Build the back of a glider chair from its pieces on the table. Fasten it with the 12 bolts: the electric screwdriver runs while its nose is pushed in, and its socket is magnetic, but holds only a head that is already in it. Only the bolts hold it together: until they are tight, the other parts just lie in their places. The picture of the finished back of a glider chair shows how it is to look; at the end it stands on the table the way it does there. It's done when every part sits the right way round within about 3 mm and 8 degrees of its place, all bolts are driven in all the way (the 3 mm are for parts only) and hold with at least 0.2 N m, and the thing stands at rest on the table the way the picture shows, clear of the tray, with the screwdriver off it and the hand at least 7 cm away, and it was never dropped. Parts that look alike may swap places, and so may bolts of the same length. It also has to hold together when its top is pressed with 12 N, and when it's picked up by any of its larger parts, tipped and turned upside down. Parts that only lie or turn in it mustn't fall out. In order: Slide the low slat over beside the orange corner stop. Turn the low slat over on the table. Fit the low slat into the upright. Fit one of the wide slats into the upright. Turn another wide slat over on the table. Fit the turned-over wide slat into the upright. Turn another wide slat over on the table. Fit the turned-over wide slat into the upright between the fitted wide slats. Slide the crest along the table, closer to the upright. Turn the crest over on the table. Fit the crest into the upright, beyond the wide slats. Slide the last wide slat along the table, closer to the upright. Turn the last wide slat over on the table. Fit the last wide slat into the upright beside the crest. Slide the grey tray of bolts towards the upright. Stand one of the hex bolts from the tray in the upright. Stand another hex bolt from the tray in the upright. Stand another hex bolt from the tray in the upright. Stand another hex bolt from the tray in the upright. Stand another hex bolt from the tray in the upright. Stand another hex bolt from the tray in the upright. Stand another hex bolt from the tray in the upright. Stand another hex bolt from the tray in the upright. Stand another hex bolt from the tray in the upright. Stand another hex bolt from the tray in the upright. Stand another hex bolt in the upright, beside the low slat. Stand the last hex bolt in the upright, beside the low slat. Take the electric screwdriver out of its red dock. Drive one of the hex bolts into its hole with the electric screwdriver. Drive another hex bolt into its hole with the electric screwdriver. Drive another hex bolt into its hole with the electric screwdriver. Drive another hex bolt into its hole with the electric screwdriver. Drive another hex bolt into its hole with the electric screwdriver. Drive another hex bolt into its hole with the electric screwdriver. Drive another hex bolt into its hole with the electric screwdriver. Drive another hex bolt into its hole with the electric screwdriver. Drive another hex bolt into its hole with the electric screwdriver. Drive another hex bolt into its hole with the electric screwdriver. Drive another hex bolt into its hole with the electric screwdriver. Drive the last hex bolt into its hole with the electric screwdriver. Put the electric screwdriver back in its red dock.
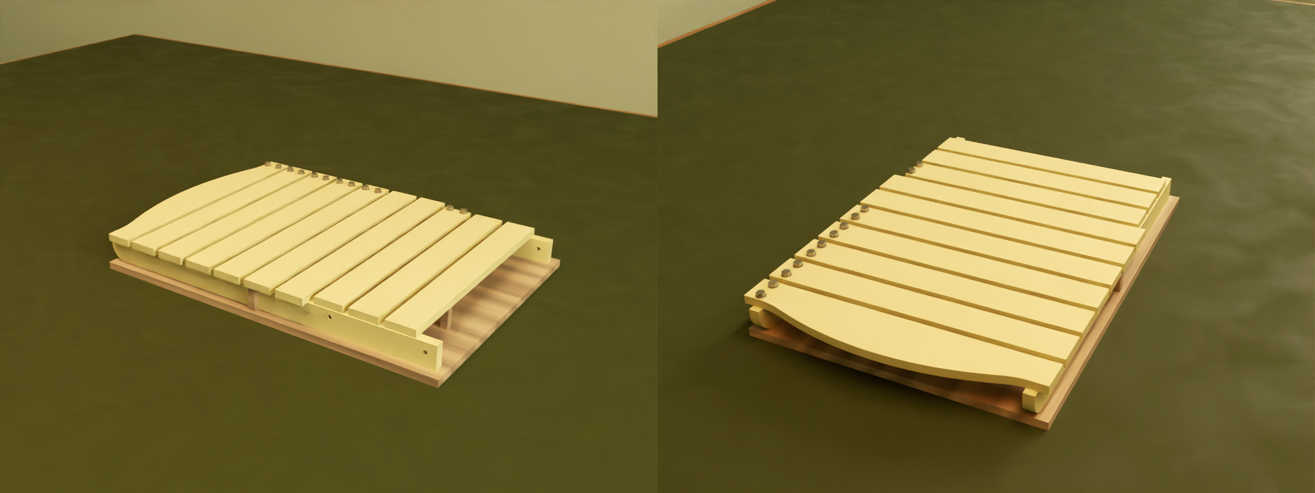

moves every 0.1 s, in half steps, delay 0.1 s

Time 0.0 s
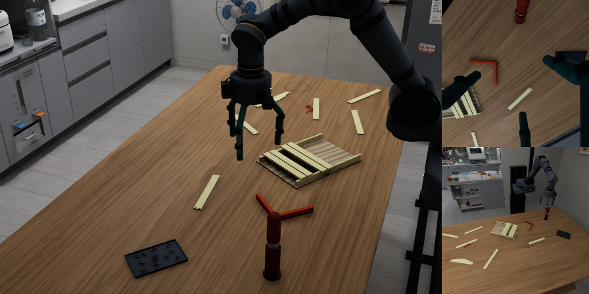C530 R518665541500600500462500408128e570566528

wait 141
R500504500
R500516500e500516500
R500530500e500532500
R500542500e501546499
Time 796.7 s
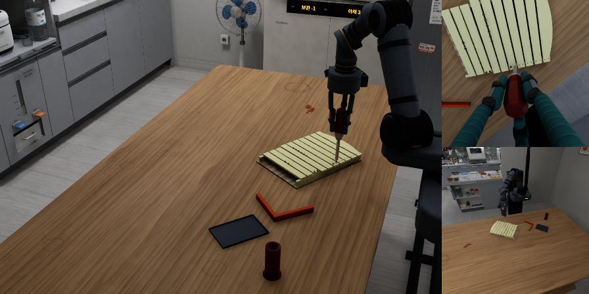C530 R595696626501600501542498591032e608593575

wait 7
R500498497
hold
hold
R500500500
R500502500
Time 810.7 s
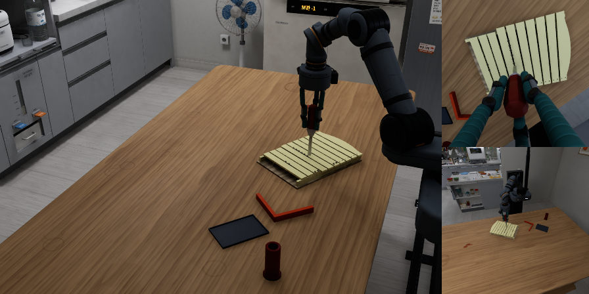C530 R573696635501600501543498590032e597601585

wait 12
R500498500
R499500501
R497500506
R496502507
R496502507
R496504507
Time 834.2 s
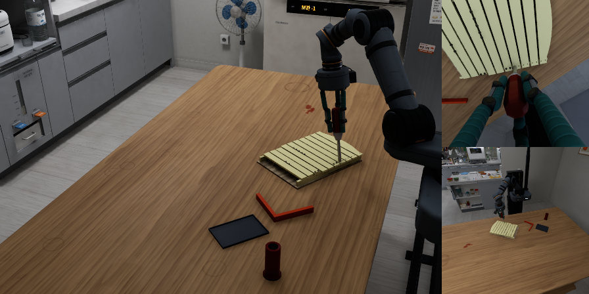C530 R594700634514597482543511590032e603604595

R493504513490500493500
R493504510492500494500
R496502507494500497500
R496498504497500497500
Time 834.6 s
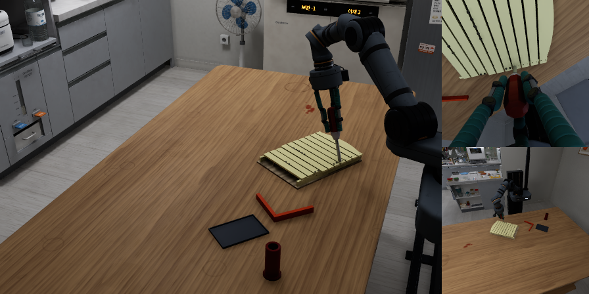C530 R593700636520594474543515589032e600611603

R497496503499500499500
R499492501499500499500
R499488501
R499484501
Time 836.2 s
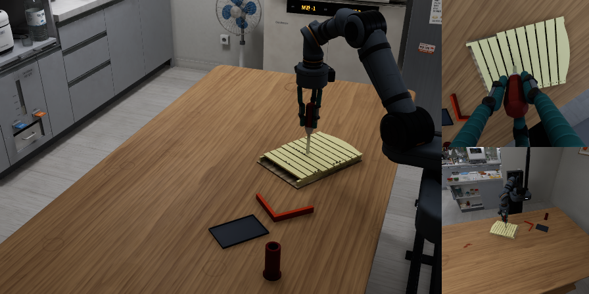C530 R572696638501600501542498591032e596603588

hold
R500500500
hold
hold
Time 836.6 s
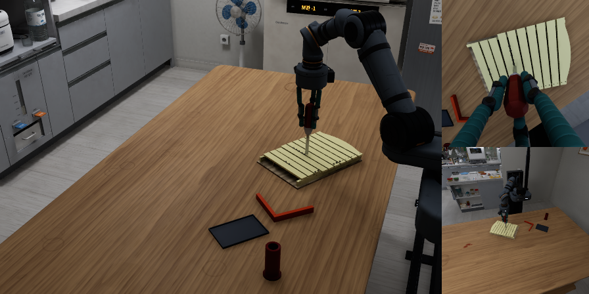C530 R572697638501600501542499591032e596603588

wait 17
R499498501
R496498504
R496500507
R496500507
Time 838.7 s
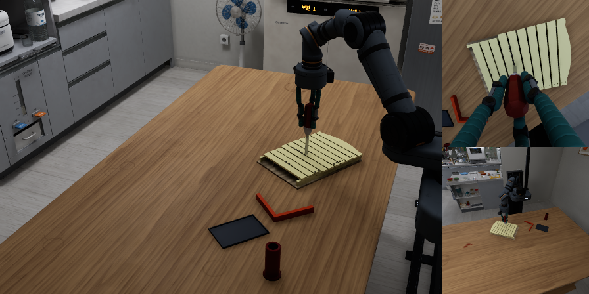C530 R571697639501600501542499591032e595604588

R496500507501500501500
hold
R499502501
R500504500
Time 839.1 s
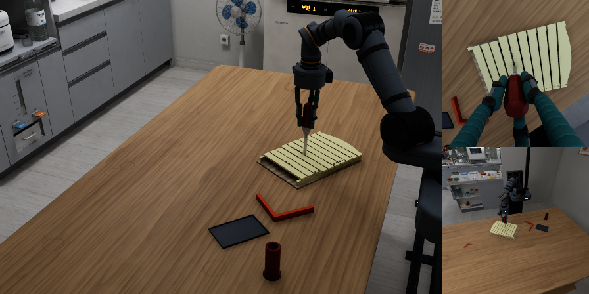C530 R570697640501600501542498591032e595604589

R500506500
R500506500
R500506500
R500508500
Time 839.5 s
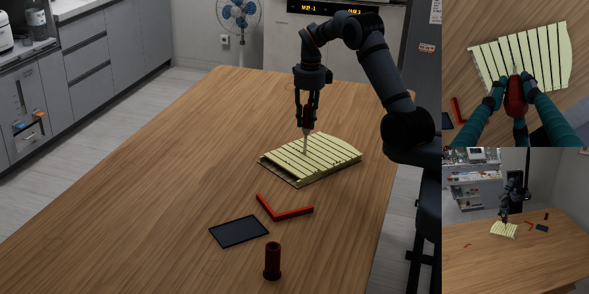C530 R570698640501600502542498591032e595605589

R500510500
hold
hold
R500506500
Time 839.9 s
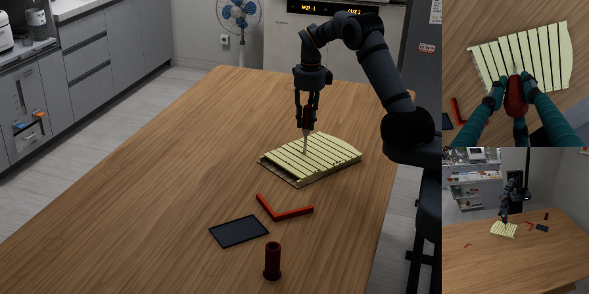C530 R570699640501600502542498591032e595605590

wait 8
R499502499
R499496499
R500488500
R501480499
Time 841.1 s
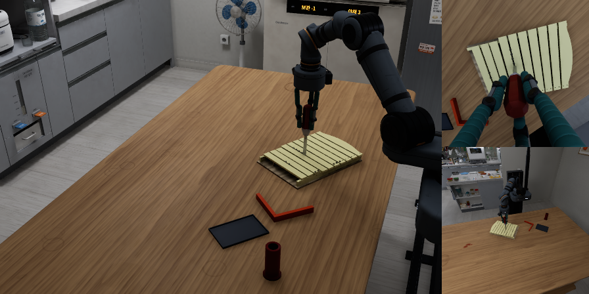C530 R570699640501600502542498591032e595605589

R501472499
R506472497
R513474496
R530480491
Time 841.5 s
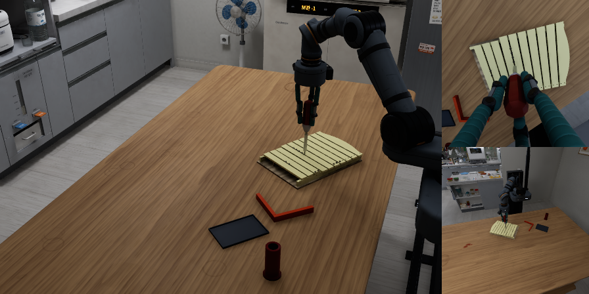C530 R570694640501600502542498591032e596603588

R547486486
R561494480
R571500477499500499500
R576504475
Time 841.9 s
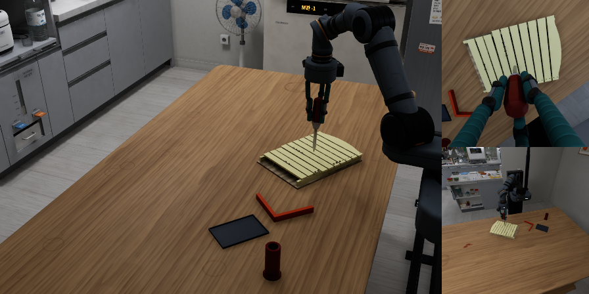C530 R580691637500600502542498591032e601598584

R576504475
R566504476
R553504480
R533504488
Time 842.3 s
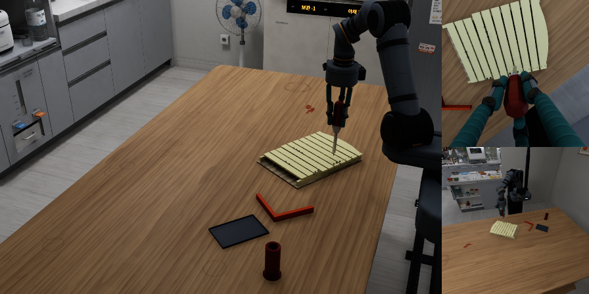C530 R595693632500600502542498591032e608593579

R517504495
hold
hold
R500498500
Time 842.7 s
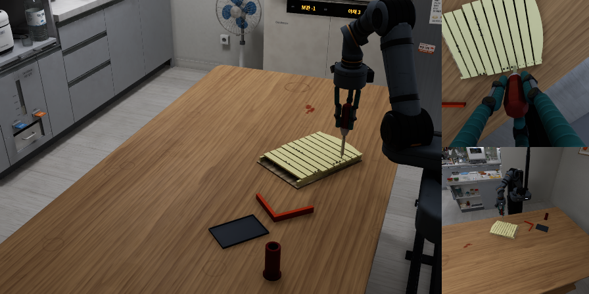C530 R600694630501600501542498591032e610593578

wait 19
R503500500
hold
R504502499
R503502497
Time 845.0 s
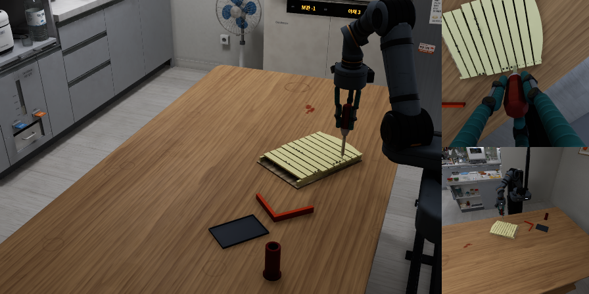C530 R600694630501600501542499591032e611593578

R503502497
R503502500
R501504501
R500504500
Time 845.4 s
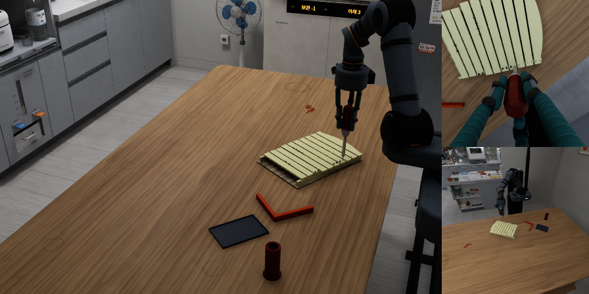C530 R601695630501600501542498591032e611593578

R500502500
R500498500
R500498500
hold
hold
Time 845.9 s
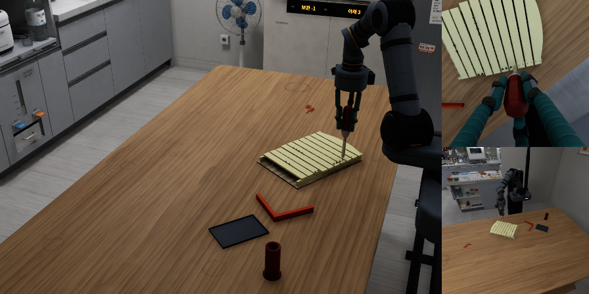C530 R601696630501600501542498591032e611593579

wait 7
R501496499
hold
R500498497
R500500497
R501502499
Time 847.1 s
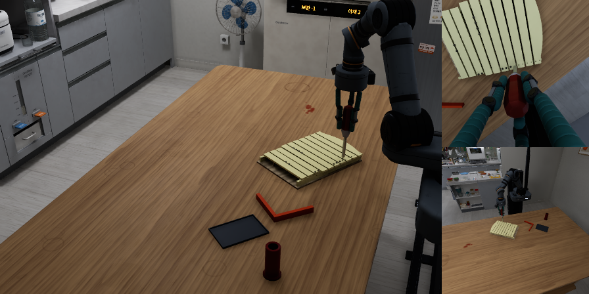C530 R601695630501600501542498591032e611593578

R501502499
R501504499
hold
R500502500
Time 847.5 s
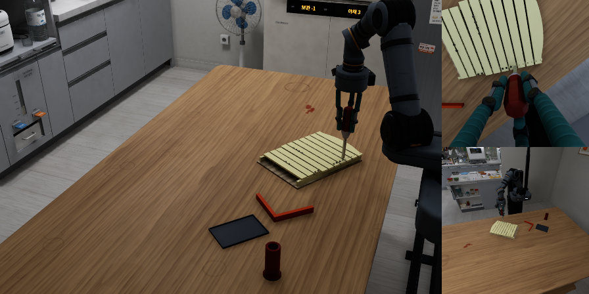C530 R601696630501600501542499591032e611593578

R500502500
R500502500
R500502500
R500502500
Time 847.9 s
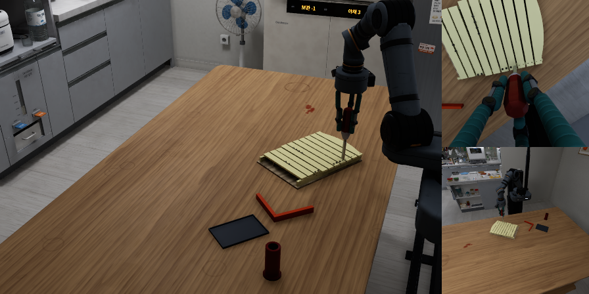C530 R601697630501600501542499591032e611593579

R500502500
R500502500
R501502499
R500498500
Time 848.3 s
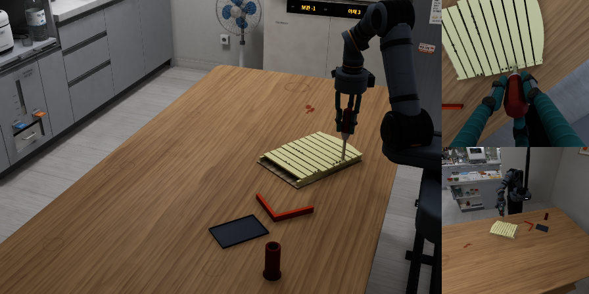C530 R601698630501600501542498591032e610593579

hold
hold
hold
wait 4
R503502500
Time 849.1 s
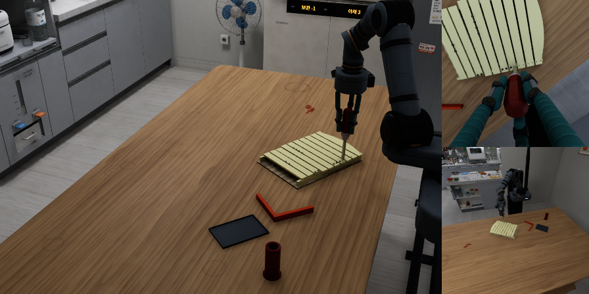C530 R601698630501600501542499591032e610593579

R503508500
R501514501
R500512500
R500510500
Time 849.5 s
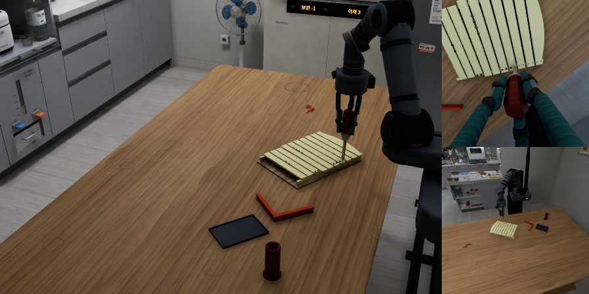C530 R601699630500600501542499591032e611594580

hold
R501512501
hold
R500512500
